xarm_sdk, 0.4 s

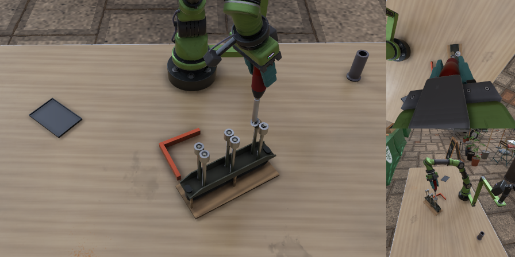R 387 164 362, -19 28 -94, 81 58 0, 38. Camera 1025 34 956, -63 -2 -78, -1 100 -2
arm.set_servo_cartesian([387.1, 164.4, 362.3, 179.8, -19.9, 125.6])
arm.set_gripper_position(345)

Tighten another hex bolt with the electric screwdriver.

arm.set_servo_cartesian([384.5, 167.5, 360.4, 180.1, -19.9, 125.4])
arm.set_gripper_position(261)
